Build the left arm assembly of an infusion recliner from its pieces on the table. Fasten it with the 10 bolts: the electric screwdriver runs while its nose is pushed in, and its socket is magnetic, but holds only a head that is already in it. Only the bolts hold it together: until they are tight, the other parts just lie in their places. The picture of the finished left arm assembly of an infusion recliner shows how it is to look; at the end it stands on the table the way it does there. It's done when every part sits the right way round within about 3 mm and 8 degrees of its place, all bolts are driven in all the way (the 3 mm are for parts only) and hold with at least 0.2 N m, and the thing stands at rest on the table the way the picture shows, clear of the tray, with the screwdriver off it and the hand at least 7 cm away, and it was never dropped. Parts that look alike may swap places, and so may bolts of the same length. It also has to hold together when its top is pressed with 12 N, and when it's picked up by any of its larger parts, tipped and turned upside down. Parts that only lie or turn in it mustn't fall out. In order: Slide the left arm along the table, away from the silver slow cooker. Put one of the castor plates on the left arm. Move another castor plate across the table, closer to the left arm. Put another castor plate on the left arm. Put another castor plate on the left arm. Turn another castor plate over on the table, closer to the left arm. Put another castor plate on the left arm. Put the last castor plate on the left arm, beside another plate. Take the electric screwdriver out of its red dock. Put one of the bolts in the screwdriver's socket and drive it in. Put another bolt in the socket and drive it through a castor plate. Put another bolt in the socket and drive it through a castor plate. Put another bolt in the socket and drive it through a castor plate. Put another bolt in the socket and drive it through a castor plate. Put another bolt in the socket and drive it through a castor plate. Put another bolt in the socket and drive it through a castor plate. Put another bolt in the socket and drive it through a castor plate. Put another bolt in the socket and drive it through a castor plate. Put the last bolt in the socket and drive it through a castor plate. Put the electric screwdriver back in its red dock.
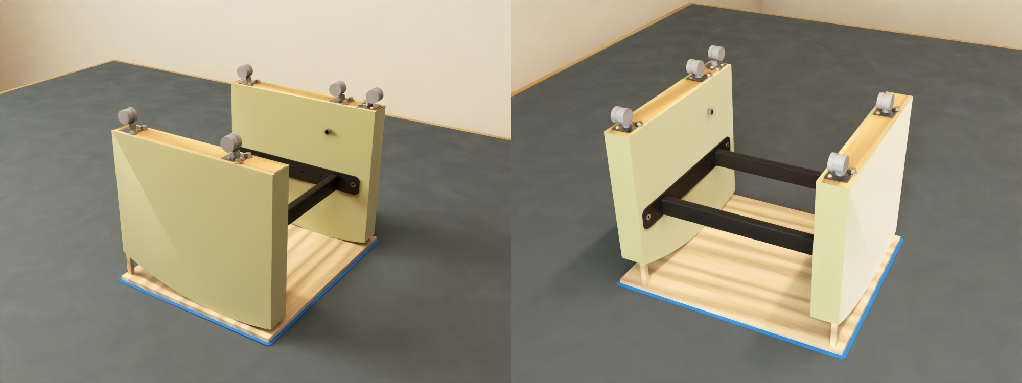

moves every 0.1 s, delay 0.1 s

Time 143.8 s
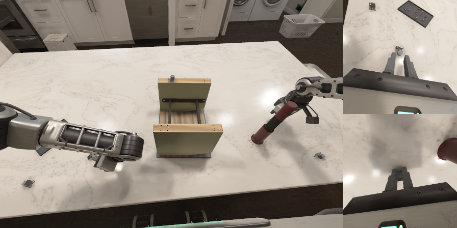C554 R613639336500600500411500455014e615539280 L432633297425565515520500598022e409564284 E496553

hold
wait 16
R500501500500499500514
R500501500500499500508
hold
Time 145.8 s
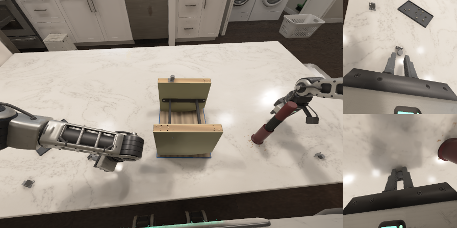C554 R613640336500600500411500455028e614539280 L432633297425565515520500598022e409564284 E496553

R500498500
R500495500
R500489500
R499483500
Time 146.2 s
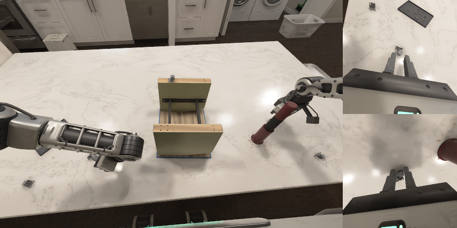C554 R613639336500600500411500454022e615539279 L432633297425565515520500598022e409564284 E496553

R500482499501496500500
R500485499503489501500e510497485
R501490499506481502500
R502496498508475502500
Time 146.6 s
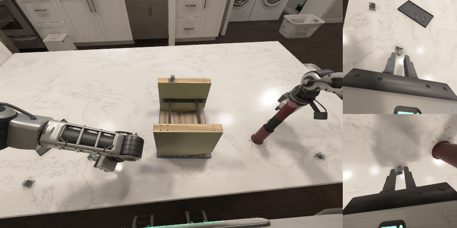C554 R613631336499600503415501448022e618536275 L432633297425565515520500598022e409564284 E496553

R501499498510471502500
R501501497511469501500
R502502498512469500500
R502502498512469499500
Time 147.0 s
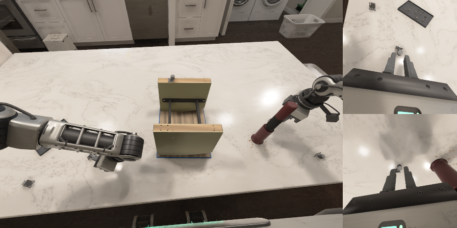C554 R613630335493599516444509418022e623536267 L432633297425565515520500598022e409564284 E496553

R501501498513469497500
R501501497514470496500
R501501497514470496500
R501501498514470495500
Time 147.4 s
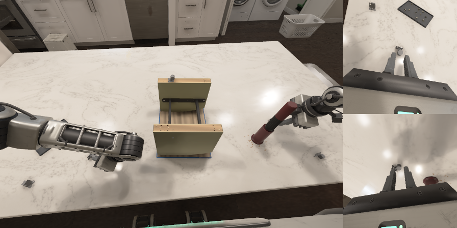C554 R614631334486594530488528405022e626537259 L432633297425565515520500598022e409564284 E496553

R501500498515471493500
R502500497516471492500
R502500497516472491500
R502501497516474490500
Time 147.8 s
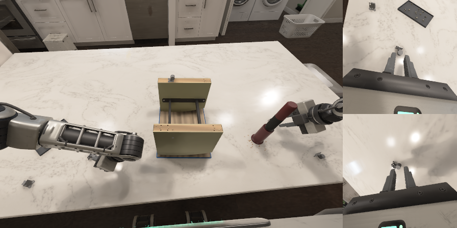C554 R615631333479588543532548418022e627538253 L432633297425565515520500598022e409564284 E496553

R501501498516476490500
R501500498515477490500
R501499498515479489500
R501499498515480489500
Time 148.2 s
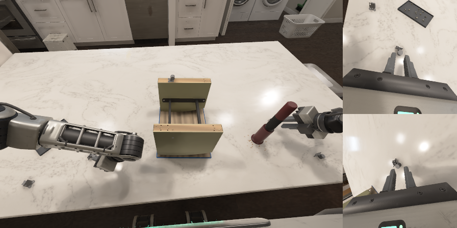C554 R615631332473580554565556449022e628538249 L432633297425565515520500598022e409564284 E496553

R501500497515481489500
R501500498515481488500e500506493
R501500498516481487500 Le501499501
R501499497517480487500e500507493
